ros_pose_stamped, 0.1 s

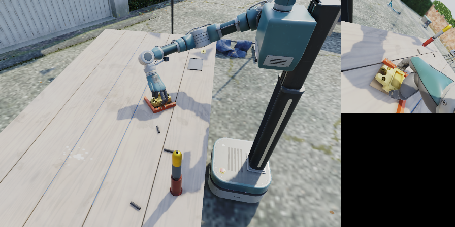R 537 100 799, -1 0 -100, -66 75 1, 59, tips 15 6 124, 24 80 125, 6 80 125, -10 43 56, -22 42 50. Base. Camera 301 973 1538, 15 -71 -69, -98 -20 -1
pose: {position: {x: 0.5368, y: 0.1003, z: 0.7993}, orientation: {x: 0.352, y: -0.936, z: -0.001, w: 0.005}}
gripper: {position: 0.0590}
thumb: {thumb_x: 0.0145, thumb_y: 0.0060, thumb_z: 0.1240}
index: {index_x: 0.0243, index_y: 0.0799, index_z: 0.1252}
middle: {middle_x: 0.0065, middle_y: 0.0800, middle_z: 0.1253}
ring: {ring_x: -0.0097, ring_y: 0.0431, ring_z: 0.0556}
little: {little_x: -0.0217, little_y: 0.0419, little_z: 0.0505}
base: {forward: 0.0000, left: 0.0000, turn_left: 0.000}

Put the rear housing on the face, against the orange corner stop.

pose: {position: {x: 0.5366, y: 0.1036, z: 0.7980}, orientation: {x: 0.351, y: -0.936, z: -0.002, w: 0.005}}
gripper: {position: 0.0443}
thumb: {thumb_x: 0.0151, thumb_y: 0.0219, thumb_z: 0.1230}
index: {index_x: 0.0234, index_y: 0.0747, index_z: 0.1247}
middle: {middle_x: 0.0055, middle_y: 0.0740, middle_z: 0.1235}
ring: {ring_x: -0.0098, ring_y: 0.0432, ring_z: 0.0556}
little: {little_x: -0.0212, little_y: 0.0411, little_z: 0.0512}
base: {forward: 0.0000, left: -0.0002, turn_left: 0.000}
